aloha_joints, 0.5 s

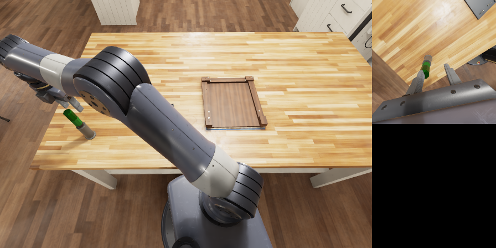R joints -50 54 40 -3 87 81, 459 457 982, 2 -5 -100, -50 -86 4, 52. Torso joints 471. Base. Camera 7 141 1480, 50 -11 -86, -22 -98 0
[-0.873, 0.951, 0.697, -0.060, 1.515, 1.405, 0.48, 0.471, 0.000, 0.000, 0.000]

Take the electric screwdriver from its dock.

[-0.890, 1.046, 0.505, -0.011, 1.582, 1.288, 0.48, 0.471, 0.000, 0.000, 0.000]
